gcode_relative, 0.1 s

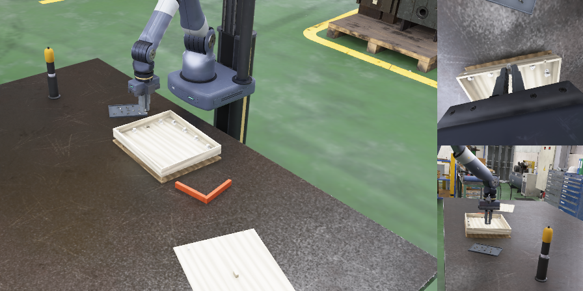R 470 160 96, 0 -1 -100, -100 -2 0, 10. Base. Camera 1515 1593 1062, -60 -59 -54, -73 68 5

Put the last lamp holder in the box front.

G91 G1 X0.9 Y8.9 Z-10.3 A0.0 B-0.1 C-1.2 S7.4
